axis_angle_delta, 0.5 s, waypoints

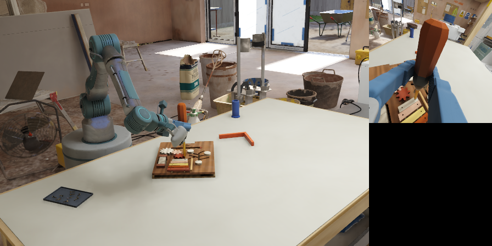R 594 80 177, -4 93 -37, 100 5 0, 33. Base. Camera 1688 -879 713, -71 62 -34, 67 74 -5

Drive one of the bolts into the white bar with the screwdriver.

position: 0.0 0.0 -0.1; rotation: 0.27 0.93 0.26 0.1; gripper: 2.0
